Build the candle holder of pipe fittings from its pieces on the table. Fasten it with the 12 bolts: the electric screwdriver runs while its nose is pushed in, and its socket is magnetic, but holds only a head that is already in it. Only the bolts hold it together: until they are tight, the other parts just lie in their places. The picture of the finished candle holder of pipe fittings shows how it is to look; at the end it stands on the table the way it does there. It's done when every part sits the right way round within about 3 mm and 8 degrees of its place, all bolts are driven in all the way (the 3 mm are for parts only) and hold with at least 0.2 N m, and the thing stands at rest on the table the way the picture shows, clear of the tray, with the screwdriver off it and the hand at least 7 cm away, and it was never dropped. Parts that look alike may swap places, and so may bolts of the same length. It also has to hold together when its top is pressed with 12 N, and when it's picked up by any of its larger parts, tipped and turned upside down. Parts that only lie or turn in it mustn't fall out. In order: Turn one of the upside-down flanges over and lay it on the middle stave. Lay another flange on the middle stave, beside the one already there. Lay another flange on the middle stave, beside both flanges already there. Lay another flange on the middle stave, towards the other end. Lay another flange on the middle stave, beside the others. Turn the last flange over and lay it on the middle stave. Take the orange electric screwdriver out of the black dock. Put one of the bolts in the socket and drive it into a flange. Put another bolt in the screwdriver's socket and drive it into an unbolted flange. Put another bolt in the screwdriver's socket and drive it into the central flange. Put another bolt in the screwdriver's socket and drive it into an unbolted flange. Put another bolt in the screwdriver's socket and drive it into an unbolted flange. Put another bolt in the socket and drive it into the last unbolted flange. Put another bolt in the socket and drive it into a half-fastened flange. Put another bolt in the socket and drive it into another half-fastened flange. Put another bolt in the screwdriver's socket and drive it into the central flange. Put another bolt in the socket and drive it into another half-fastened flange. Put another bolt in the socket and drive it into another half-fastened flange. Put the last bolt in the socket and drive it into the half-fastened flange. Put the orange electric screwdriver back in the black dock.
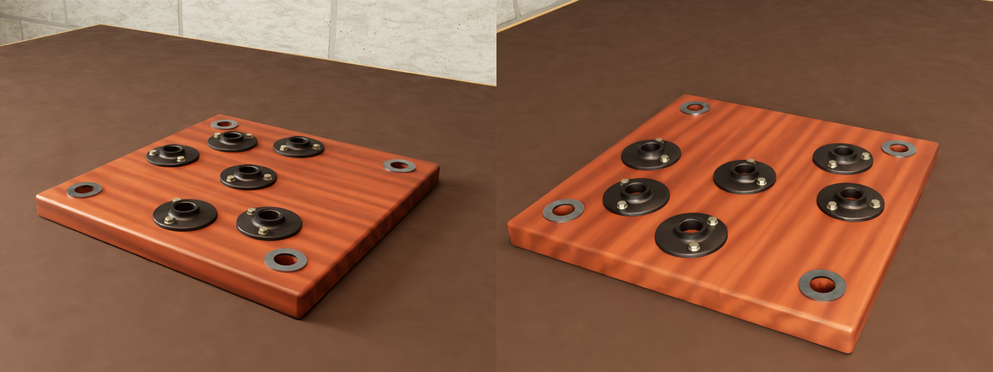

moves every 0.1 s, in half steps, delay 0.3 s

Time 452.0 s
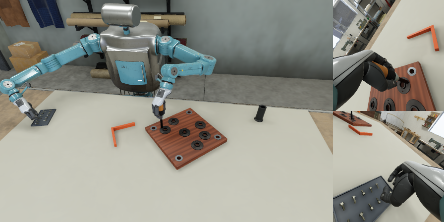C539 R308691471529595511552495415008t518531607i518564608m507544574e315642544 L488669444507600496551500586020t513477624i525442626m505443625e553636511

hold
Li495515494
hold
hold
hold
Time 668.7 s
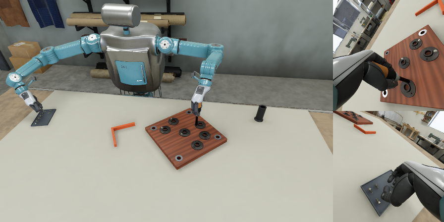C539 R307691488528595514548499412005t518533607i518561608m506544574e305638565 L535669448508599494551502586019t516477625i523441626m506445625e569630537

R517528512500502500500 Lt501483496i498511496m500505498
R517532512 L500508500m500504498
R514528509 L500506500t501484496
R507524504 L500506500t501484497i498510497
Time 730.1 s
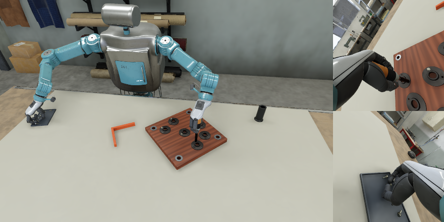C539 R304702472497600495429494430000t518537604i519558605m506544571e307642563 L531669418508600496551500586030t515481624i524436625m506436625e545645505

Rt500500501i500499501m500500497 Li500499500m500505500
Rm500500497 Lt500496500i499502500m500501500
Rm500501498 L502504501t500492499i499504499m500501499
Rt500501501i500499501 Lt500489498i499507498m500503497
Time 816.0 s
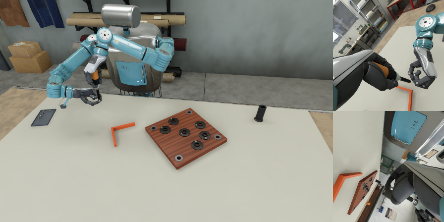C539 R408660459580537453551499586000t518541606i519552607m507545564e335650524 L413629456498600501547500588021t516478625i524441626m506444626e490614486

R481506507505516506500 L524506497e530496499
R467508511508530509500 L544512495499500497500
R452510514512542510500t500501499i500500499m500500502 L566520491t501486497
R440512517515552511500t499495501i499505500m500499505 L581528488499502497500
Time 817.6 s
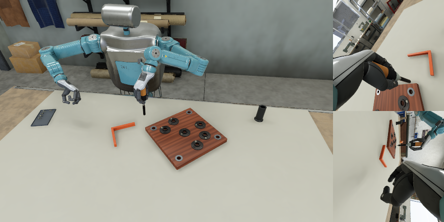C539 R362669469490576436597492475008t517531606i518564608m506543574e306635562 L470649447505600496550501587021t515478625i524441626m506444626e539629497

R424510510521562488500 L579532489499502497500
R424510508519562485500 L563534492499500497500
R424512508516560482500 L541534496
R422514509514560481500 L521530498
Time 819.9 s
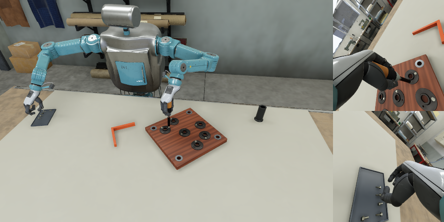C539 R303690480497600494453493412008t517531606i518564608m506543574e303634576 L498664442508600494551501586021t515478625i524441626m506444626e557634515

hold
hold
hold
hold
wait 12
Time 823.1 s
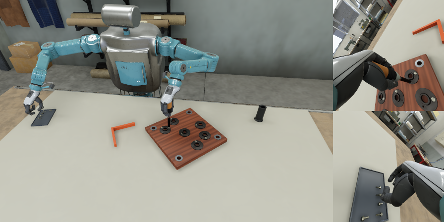C539 R303690480497600494453493412008t517531606i518564608m506543574e303634576 L498665442508599494551501586021t516478625i524441626m506445626e557634515

L500506500
L500506500
L500506500
L500498500
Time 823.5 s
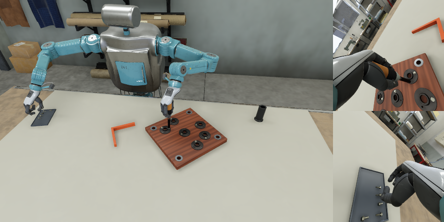C539 R303690480497600494453493412008t517531606i518564608m506543574e303634576 L498667442508599494551501586021t516478625i524441626m506445626e557635515

Lm500503499
hold
hold
hold
hold
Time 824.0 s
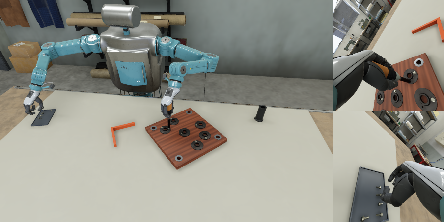C539 R303690480497600494453493412008t517531606i518564608m506543574e303634576 L498667442508600494551501586021t516478625i524441626m506445626e557635515

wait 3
L499502502t502480495i498512495m499506497
L499506502t503471492i497516494m499510495
L500512500t503471491i497517493
L500512500t504470491m499511495
L500512500
hold
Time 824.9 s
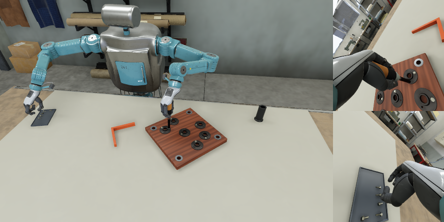C539 R303690480497600494453493412008t517531606i518564608m506543574e303634576 L498667442508599493551502586019t515477625i525441626m506445625e557635516

hold
L500512500
Li495517493m500509495
hold
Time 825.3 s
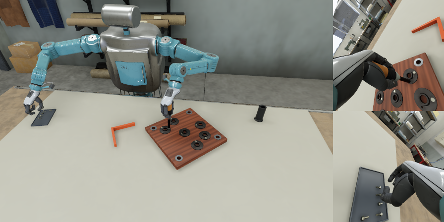C539 R303690480497600494453493412008t517531606i518564608m506543574e303634576 L498668442508599493550502586018t515477625i526442626m506446625e557635516

L499512502
hold
Lt505471491
L500512500
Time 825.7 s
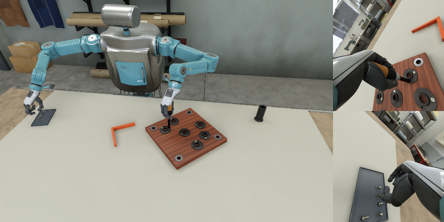C539 R303690480497600494453493412008t517531606i518564608m506543574e303634576 L499668442508599493550502586019t515477625i525442626m506446625e557635516

hold
hold
L499512502i495518493
Lt505471491
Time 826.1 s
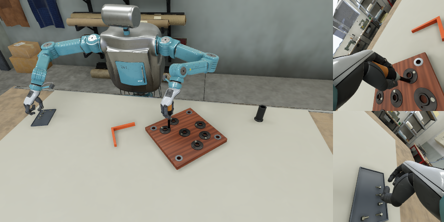C539 R303690480497600494453493412008t517531606i518564608m506543574e303634576 L499669442508599493550502586019t515477625i525442626m506446625e557635516

L500512500
L500514500
hold
hold
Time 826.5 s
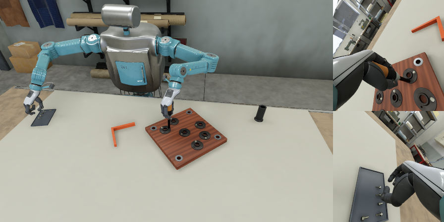C539 R303690480497600494453493412008t517531606i518564608m506543574e303634576 L499669442508599493550502586019t515477625i524441626m506446625e557635516

hold
hold
hold
L500514500
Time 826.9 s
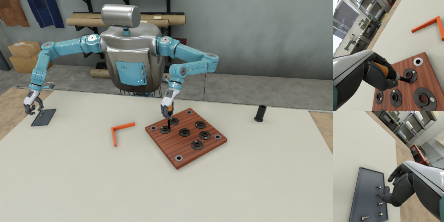C539 R303690480497600494453493412008t517531606i518564608m506543574e303634576 L499669442508599493550502586019t516477625i524441626m506446625e557635516

hold
Lm499509496
hold
hold
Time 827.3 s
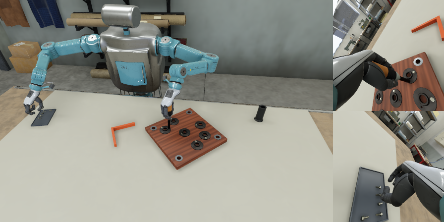C539 R303690480497600494453493412008t517531606i518564608m506543574e303634576 L499669442508599493550502586019t516477625i524441626m506446625e557635516

L499512502
hold
L498512499t499470491m500506497
L496514501t494470491i497520492m500502498
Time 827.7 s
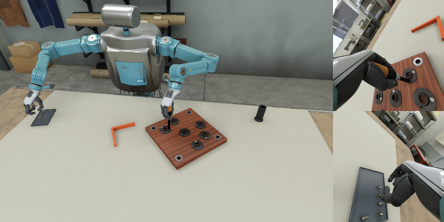C539 R303690480497600494453493412008t517531606i518564608m506543574e303634576 L499669442508599494550502586019t516477625i524441626m506447625e557635516

Lt495470491
Lm500507496
Lt500471491
hold
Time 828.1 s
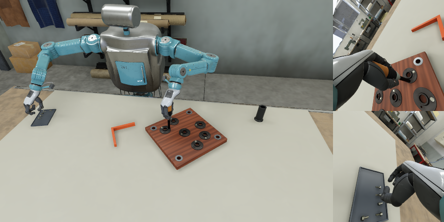C539 R303690480497600494453493412008t517531606i518564608m506543574e303634576 L499669442509599493550501587019t518477625i523440627m506447625e557635516

hold
Li497519492e476584495
hold
hold
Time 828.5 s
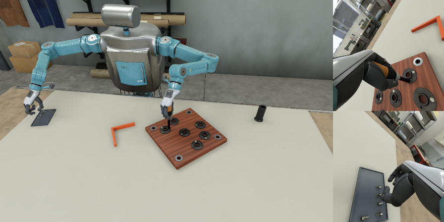C539 R303690480497600494453493412008t517531606i518564608m506543574e303634576 L498670442508599493550502586019t517478625i523441627m506446625e557635516

hold
hold
hold
Lt501470491
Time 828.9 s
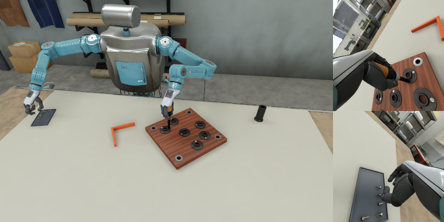C539 R303690480497600494453493412008t517531606i518564608m506543574e303634576 L498670442508599493551502586019t516478625i524441626m506446625e554646515

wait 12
Lt500471491
hold
hold
hold
hold
hold
hold
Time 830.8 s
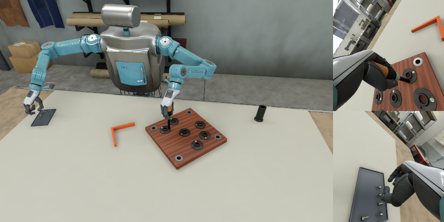C539 R303690480497600494453493412008t517531606i518564608m506543574e303634576 L498670442508599493550502586019t515478625i524441626m506446625e554646515

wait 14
Lm499508497
hold
hold
hold
hold
Lt502471491
hold
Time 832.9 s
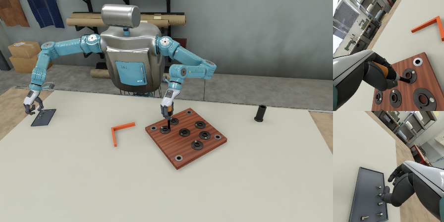C539 R303690480497600494453493412008t517531606i518564608m506543574e303634576 L498670442508599493550502586019t514477625i524441626m505446626e554646515

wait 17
R501502498 Lt501475493i498516494m501505497
R501506498 Lt501478495i498514495m501504498
R503514497 Lt501480495i498513495m501503498
R504524495 Lt501482496i497512496m500503499
R504532495500502500500 L500512500t501483496i497511496
R504536495 L500508500t501484497
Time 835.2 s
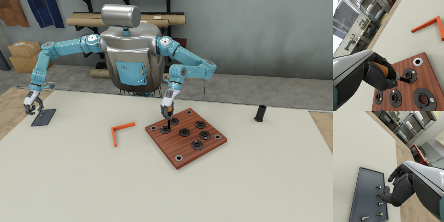C539 R303690480497600494453493412008t517531606i518564608m506543574e303634576 L498670442508599493550502586019t514478625i525442626m506446626e554646515

R504534495 L500506500m500503499
R503528497 L502506501t502485497i497510496
R503520499 L502504501
R500516500 L502502501
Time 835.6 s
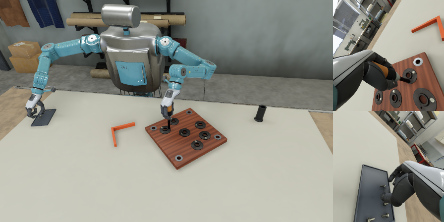C539 R304696479497600494453493412008t517531606i518564608m506543574e304636574 L498669442508599493550502586020t514478625i525441626m506445626e554646515

R500512500
R500508500 L499504502
Rt500499501 L500504500t502486497
L500504500
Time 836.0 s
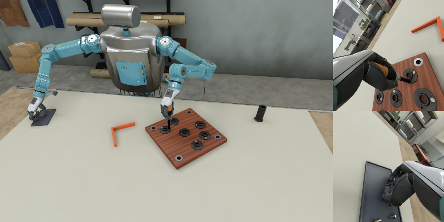C539 R304701478497600494453493412008t517531606i518564608m506543574e304638573 L498669442508599493551502586020t514478625i525441626m507445626e554645515

hold
Rt500501501i500498500
Ri500499499
Rt501503500i501497499m500500499
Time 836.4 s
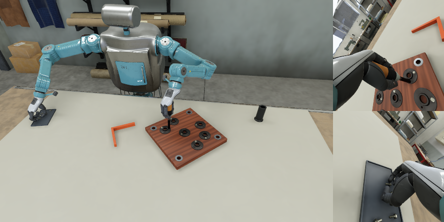C539 R304701478497600494453493412008t517531606i518563608m506543574e304638573 L498668442508599493551502586020t514478625i524441626m507445626e554645514

Rt501505499i501495498m500500497 Lt503486498
Ri501495498
R500500500t501504499m500500497 L500500500500500500500
Rt500503500i500497499m500500497
Rm500500497 Lt502486497
Rt500502500i500498500m500500497 L500500500
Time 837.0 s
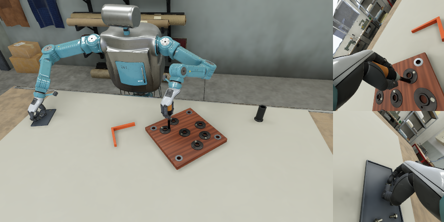C539 R304702478497600494453493412000t518536604i519558606m506543571e304638573 L498668442508599493551502586020t515478625i524441626m507445626e554645515

Rt500502499i500498500m500500497
Rm500500497
Rt499496502i499504502m500500499
Rm500501505
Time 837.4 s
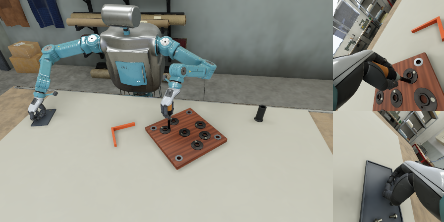C539 R304701478497600494453493412000t518539604i519556605m506543568e304638573 L498668442508599493551502586020t515478625i524441626m507445626e554645515

R500502500i499504502 Lt503486497
R501506498t500498501
R501508498t500504501i500496501m500500505
Li498511497
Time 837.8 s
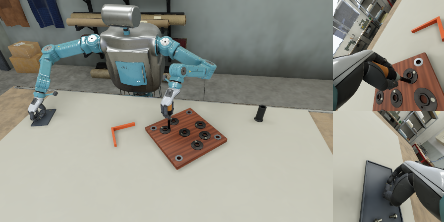C539 R304701478497600494453493412000t517536605i518559607m506544568e304638573 L498668442508599493551502586020t515478625i524441626m507445626e554645515

Ri500495500
Ri500495500
Rt500502500
Rt500499500i500499500
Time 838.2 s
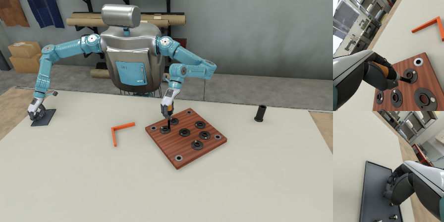C539 R304701478497600493453493412000t517539606i519556608m507544574e304638573 L499668442508599493551502586020t515478625i525441626m507445626e554645515

Rt501501498i501498498m500500498
Rm500500497
Rt501503499i501497499
Ri500497500m500500497
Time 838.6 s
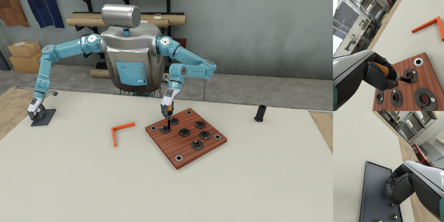C539 R304701478497600493453493412000t517540606i519554608m507544574e304638573 L499668442508599493551502586020t515478625i525441627m507445626e554645515

Rm500500497
Rm500500497
Rm500500497 Li497511496
R499506502
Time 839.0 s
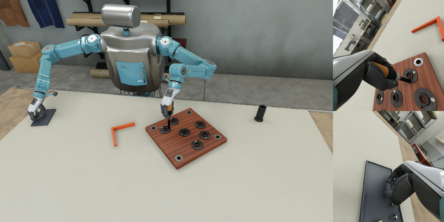C539 R304701478497600493453493412000t518540605i519554607m507544571e304638573 L499668442508599493551502586020t515478625i525441627m507445626e554645515

R499502502
R500496500m500500499
R500486500
R500478500m500500499
R500476500i500496498m500501498 Lt503485497
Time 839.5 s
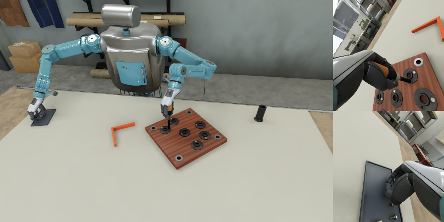C539 R304701478497600494453493412000t518540606i519553607m507544567e304638573 L498668442508599493551502586020t515478625i525441626m507445626e554645515

R500482500
Ri501497498
R500498500m500500499
hold
